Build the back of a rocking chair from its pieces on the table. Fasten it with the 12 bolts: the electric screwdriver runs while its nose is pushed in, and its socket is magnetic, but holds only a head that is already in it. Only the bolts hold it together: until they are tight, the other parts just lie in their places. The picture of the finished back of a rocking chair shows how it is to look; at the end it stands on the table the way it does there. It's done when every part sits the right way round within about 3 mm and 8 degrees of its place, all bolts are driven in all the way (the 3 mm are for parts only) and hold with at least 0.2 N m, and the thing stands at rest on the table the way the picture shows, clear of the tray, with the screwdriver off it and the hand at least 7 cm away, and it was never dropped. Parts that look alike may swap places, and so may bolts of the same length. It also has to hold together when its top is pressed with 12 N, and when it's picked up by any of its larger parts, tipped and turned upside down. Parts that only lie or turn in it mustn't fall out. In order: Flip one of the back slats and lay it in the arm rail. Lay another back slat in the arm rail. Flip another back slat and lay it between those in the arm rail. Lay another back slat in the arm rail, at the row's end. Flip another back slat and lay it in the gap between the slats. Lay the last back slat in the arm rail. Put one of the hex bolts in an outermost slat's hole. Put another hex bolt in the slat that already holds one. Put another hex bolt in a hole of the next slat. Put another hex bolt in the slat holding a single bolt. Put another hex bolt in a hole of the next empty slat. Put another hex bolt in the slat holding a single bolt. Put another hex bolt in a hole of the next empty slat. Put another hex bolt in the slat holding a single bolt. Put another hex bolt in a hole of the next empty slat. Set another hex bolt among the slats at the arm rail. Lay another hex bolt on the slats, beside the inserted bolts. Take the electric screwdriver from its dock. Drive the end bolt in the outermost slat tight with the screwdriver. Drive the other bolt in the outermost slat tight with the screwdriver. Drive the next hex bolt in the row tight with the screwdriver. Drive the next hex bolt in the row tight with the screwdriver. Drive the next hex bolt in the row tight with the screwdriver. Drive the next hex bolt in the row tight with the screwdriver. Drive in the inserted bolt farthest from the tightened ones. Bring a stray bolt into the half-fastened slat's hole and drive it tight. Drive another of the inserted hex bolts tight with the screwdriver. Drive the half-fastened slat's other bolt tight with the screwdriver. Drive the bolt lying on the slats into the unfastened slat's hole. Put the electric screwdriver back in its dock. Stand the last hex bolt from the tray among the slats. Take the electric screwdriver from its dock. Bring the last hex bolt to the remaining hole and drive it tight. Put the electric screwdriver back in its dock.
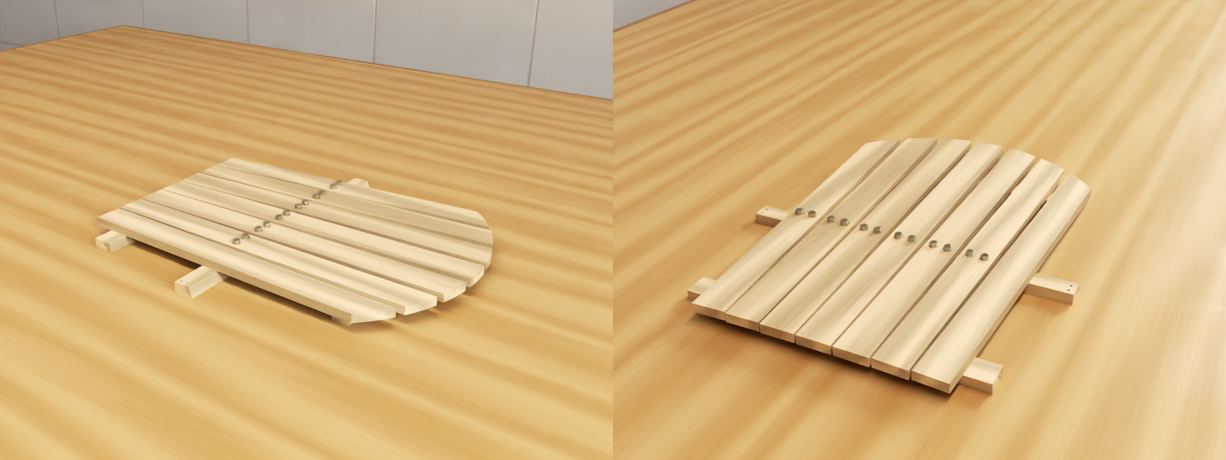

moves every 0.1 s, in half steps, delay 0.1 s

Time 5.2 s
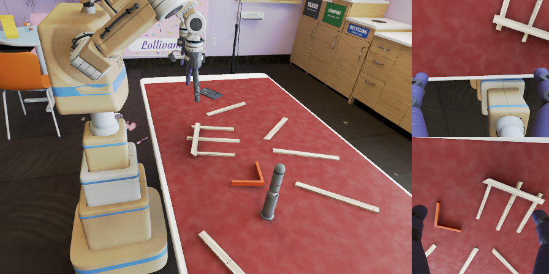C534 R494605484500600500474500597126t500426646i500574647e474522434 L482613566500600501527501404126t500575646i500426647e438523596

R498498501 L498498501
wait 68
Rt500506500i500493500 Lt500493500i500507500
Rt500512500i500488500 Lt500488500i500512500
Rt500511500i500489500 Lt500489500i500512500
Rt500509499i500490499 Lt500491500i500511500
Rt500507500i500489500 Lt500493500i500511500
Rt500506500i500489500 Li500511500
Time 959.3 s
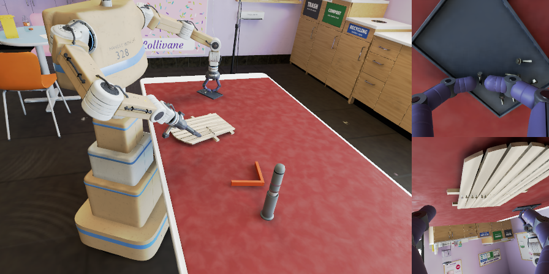C534 R491662511542565564428481566110t500436646i500563647e430591427 L521688666500600500401500489009t500513631i500487631e475592663

hold
L496492499
L497470497
L497446497
L497454497
L497478497
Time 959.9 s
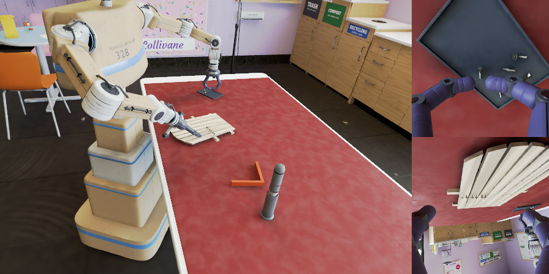C534 R491662511542565564428481566110t500436646i500563647e430591427 L521682666500600500401500489011t500514630i500487631e473589665

hold
hold
hold
L496496499
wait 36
L497498495t500498500i500502500
L497500489
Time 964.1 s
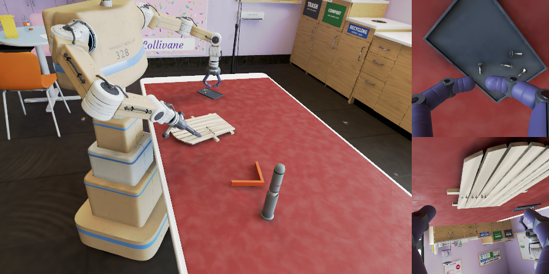C534 R491662511542565564428481566110t500436646i500563647e430591427 L521680666500600500401500489011t500514630i500487631e473588666

L497502487502498500500e507498496
hold
hold
hold
hold
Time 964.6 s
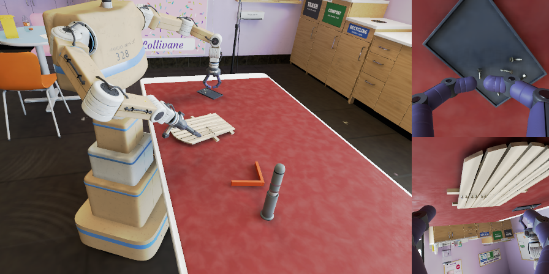C534 R491662511542565564428481566110t500436646i500563647e430591426 L521681664500600501401500488007t500512630i500488631e474588666

hold
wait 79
L498508500
L498522500
L496526499
L496522499500500498500
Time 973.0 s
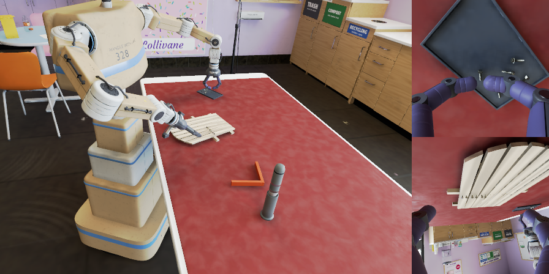C534 R491662511542565564428481566110t500436646i500563647e430591426 L521683664500600500401500488007t500512630i500489631e474589665

L497516497
L497512497
hold
L496500499
hold
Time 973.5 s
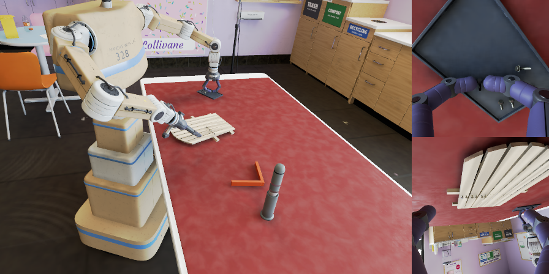C534 R491662511542565564428481566110t500436646i500563647e430591426 L521688664500600500401500488007t500512630i500489631e475592663

hold
hold
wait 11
L496494499
hold
hold
